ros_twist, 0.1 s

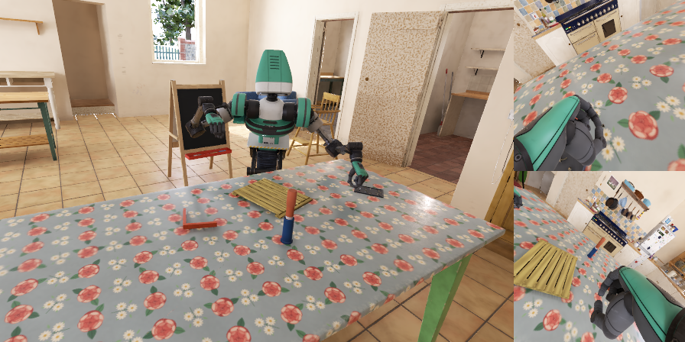R 552 -240 1009, 21 14 -97, 79 55 25, 1, tips 18 35 106, 18 59 108, 6 44 74, -10 40 66, -21 39 59. L 546 449 801, 10 -25 -96, -88 -47 3, 0, tips 18 -40 105, 19 -53 107, 7 -45 63, -10 -43 56, -22 -42 51. Base. Camera 1931 0 1424, -92 -3 -38, -6 100 6

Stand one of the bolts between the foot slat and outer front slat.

right_twist: {linear: {x: 0.000, y: 0.000, z: 0.000}, angular: {x: 0.00, y: 0.00, z: 0.00}}
right_gripper: {position: 0.002}
right_thumb: {thumb_x: 0.000, thumb_y: 0.000, thumb_z: 0.000}
right_index: {index_x: 0.000, index_y: 0.000, index_z: 0.000}
right_middle: {middle_x: 0.000, middle_y: 0.000, middle_z: 0.000}
right_ring: {ring_x: 0.000, ring_y: 0.000, ring_z: 0.000}
right_little: {little_x: 0.000, little_y: 0.000, little_z: 0.000}
left_twist: {linear: {x: 0.047, y: -0.117, z: -0.002}, angular: {x: -0.06, y: 0.00, z: -0.49}}
left_gripper: {position: 0.000}
left_thumb: {thumb_x: 0.000, thumb_y: 0.000, thumb_z: 0.000}
left_index: {index_x: 0.000, index_y: 0.000, index_z: 0.000}
left_middle: {middle_x: 0.000, middle_y: 0.000, middle_z: 0.000}
left_ring: {ring_x: 0.000, ring_y: 0.000, ring_z: 0.000}
left_little: {little_x: 0.000, little_y: 0.000, little_z: 0.000}
cmd_vel: {linear: {x: 0.000, y: 0.000}, angular: {z: 0.00}}
